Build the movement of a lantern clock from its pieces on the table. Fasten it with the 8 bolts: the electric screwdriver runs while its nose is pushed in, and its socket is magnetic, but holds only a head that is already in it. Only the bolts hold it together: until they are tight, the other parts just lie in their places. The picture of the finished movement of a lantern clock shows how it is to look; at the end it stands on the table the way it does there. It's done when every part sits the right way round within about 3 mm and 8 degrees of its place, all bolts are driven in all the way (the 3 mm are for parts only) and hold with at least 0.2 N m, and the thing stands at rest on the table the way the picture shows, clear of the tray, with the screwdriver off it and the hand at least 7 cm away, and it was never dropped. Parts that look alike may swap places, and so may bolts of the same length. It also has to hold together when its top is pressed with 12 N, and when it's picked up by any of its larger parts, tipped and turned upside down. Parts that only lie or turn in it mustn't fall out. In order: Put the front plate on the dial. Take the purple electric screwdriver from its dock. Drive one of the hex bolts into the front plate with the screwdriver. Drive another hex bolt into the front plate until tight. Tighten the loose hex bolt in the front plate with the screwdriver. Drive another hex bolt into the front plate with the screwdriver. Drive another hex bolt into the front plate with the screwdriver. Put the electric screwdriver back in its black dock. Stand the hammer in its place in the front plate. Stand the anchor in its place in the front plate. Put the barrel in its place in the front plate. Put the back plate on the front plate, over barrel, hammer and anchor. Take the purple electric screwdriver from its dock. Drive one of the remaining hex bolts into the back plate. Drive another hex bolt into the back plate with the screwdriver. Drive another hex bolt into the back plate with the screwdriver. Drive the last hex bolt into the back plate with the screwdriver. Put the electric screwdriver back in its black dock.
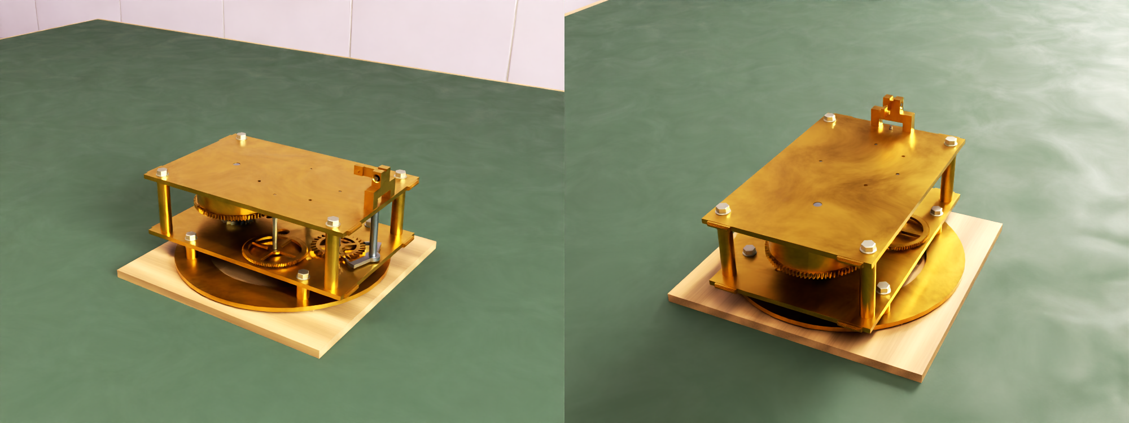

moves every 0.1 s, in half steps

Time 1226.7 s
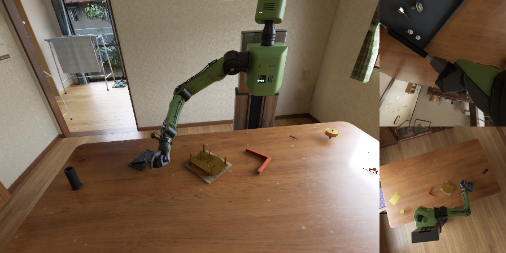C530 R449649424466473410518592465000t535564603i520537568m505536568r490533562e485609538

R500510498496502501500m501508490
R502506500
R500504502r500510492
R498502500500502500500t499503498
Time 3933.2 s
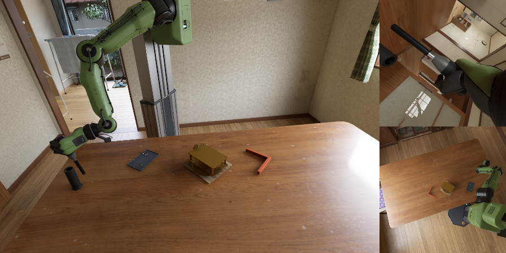C530 R364607408402507517485516403000t535562603i520536569m506535569r491532565e402533457

R584540458520484480500i500511490
R584540458520482480500
R584538456520480480500
R584536456520478480500m499512490
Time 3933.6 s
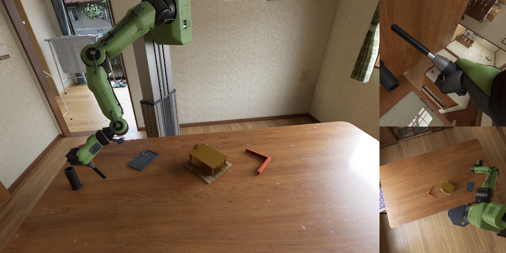C530 R381615398402518506500531405000t535562603i520536569m505535569r491532565e407537455

R584536456520476480500i500511489
R584534456518474481500
R584532458518470481500
R585530462516468481500m500512490
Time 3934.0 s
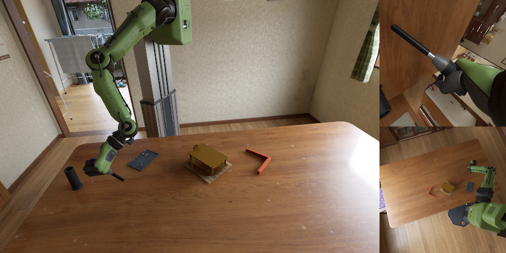C530 R398622388405530491522543412000t535562603i520536569m505535569r491532565e412541453

R583528462514468484500
R579526463513468484500
R575522464511466485500r498511484
R574520467508464483500
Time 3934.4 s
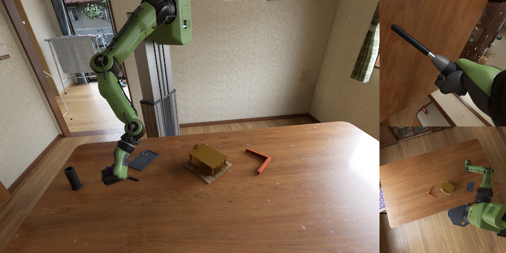C530 R415627379413541473546547425000t535562603i520536569m506535569r491532564e415544452

R574516467506464484500
R572512467505464486500
R572506467503464487500
R569502470501464487500
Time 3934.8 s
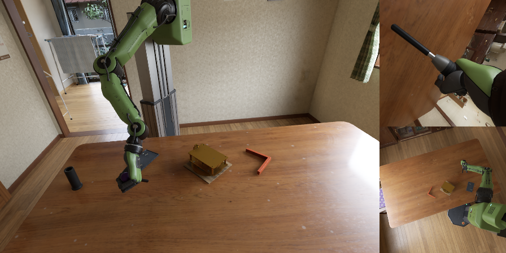C530 R431630371427550454567545441000t535562603i519536569m506535569r491532564e419546451

R565498471499462488500
R561494472499462488500
R557488473497462486500r499511484
R553484472495464487500
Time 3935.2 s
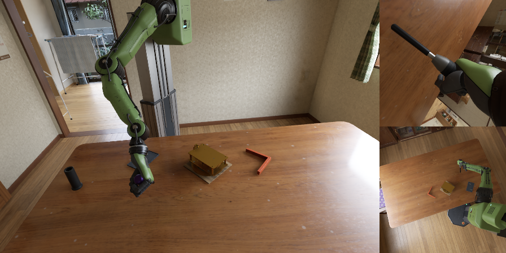C530 R444629363446554436584538461000t535562603i519536569m506535569r491532564e421546449

R551478472493464489500
R549474475491464490500
R550468477491464488500
R546464480491464488500
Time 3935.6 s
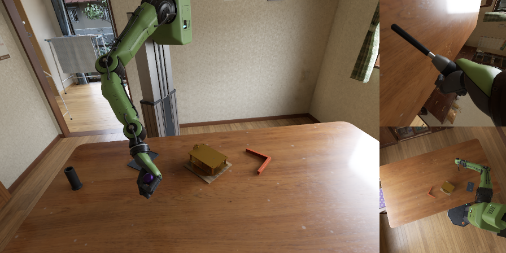C530 R456624356469553421594530483000t535562603i519536569m506535569r491532564e422545447

R545460482489464488500
R543458483489466488500
R544456485487466489500
R542452487487466489500
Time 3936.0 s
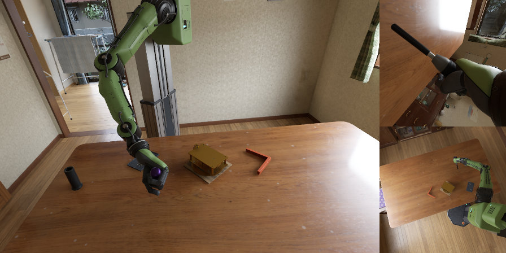C530 R466616351494548412597522505000t535562603i519536569m506535569r491532564e423542444

R542446485484466487500i501510489
R540440486484468487500
R539438490484468486500
R539434492484468486500
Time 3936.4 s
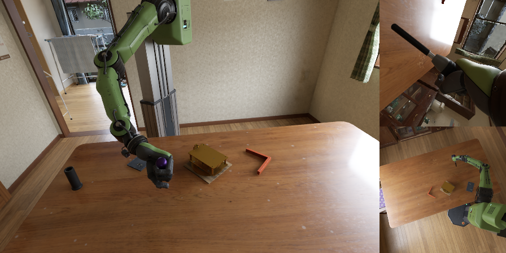C530 R476604347520537409595515527000t535562603i520536569m506535569r491531564e425540441

R535432493482470486500
R533428493481472484500
R532426496481472482500
R531424498479474483500
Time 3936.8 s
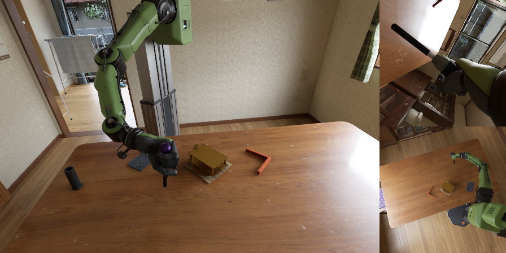C530 R484589346542520412589509544000t535562603i520536569m506535569r491531564e428537438

R529428501480476485500
R526434504481480484500
R520444505484484487500
R516456504489488488500
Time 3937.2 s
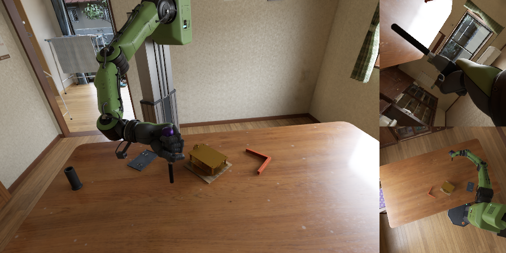C530 R490575346556503418582507557000t535562603i520536569m506535569r491531564e430536436

R511468503492492492500
R507480502495494495500
R503490503
hold
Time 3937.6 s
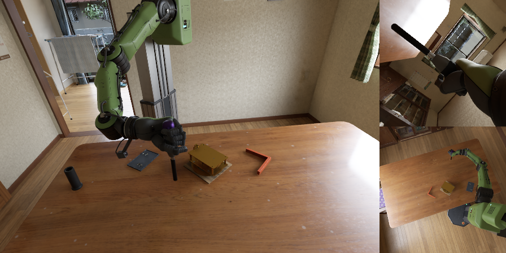C530 R492570346560497420580506560000t535562603i520536569m506535569r491531564e431536435

R500498502502500501500r499511485
R500498500
hold
hold
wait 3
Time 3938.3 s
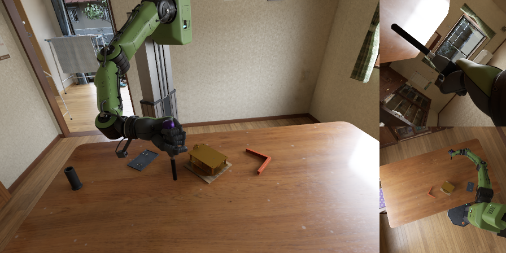C530 R492570346560497420580506560000t535562603i520536569m506535569r491531564e431535435

B499500500
R500498502500500502500 B492500500
B480500500
B466500501
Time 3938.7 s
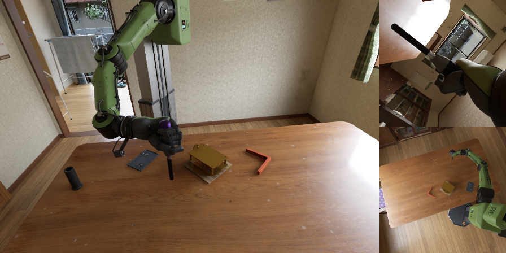C530 R488571348560498420580507560000t535562603i520536569m506535569r491531564e428535437

R494494508 B454500502
B445500502
R498494507 B439500502
B436500502
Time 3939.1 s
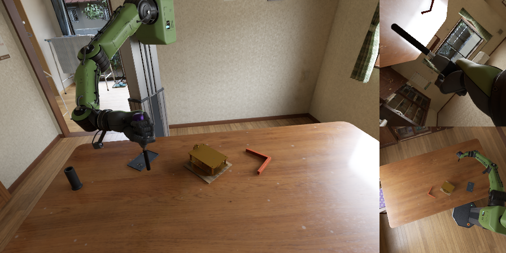C530 R467570360560498420580506560000t535562603i520536569m506535569r491531564e409535447

B436499502
B440499502
R498498500m499512491 B448500500
R498500499 B458500498
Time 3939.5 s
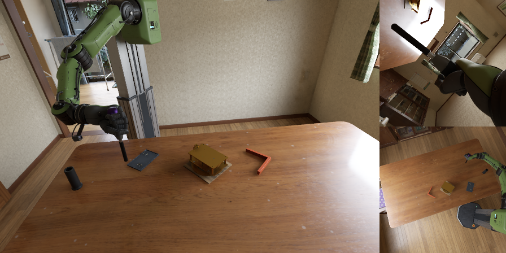C530 R445570371560497420580506560000t535562603i520536569m505535569r491531564e387535458

R499502496 B469500499
R508502498 B483500500
Ri501510488 B495500502
R517500502m499512490r498511486 B500500508
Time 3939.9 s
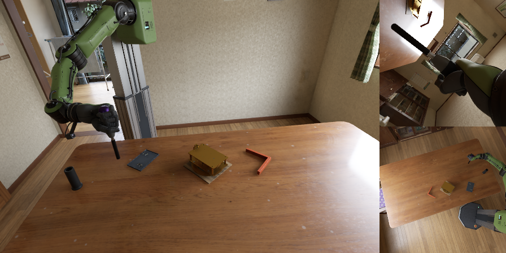C530 R441570374561497421579506561000t535562603i520536569m505535569r491531564e380535462

R531498507502498501500 B501500518
R541492516502496501500 B501500528
R550488524500496500500 B500500537
R553490528500496500500 B500500546
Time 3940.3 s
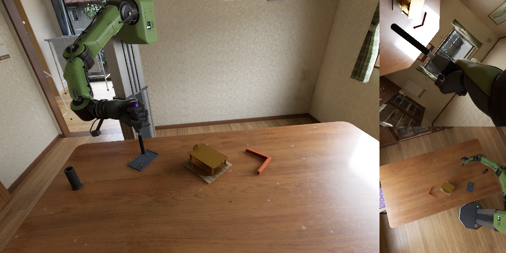C530 R468569381569497428572506569000t535562603i520536569m505535569r491531564e388535460

R551492530500496500500 B500500555
R547490531500496500500 B500500562
R540490533502496500500r499511486 B500500568
R529490532502496500500 B500500573
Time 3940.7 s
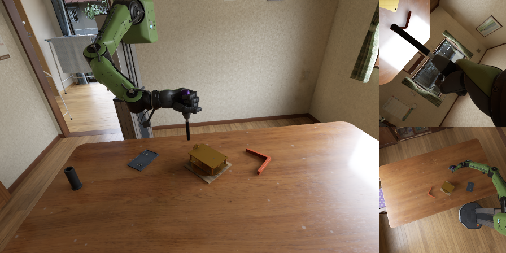C530 R511567401583497444556505583000t535562603i520536569m505535569r491531564e409536457

R522492529m500512490 B500500579
R519494526500496502500i501510489 B500500581
R514494521 B500500583
R508494515500498500500 B500500584
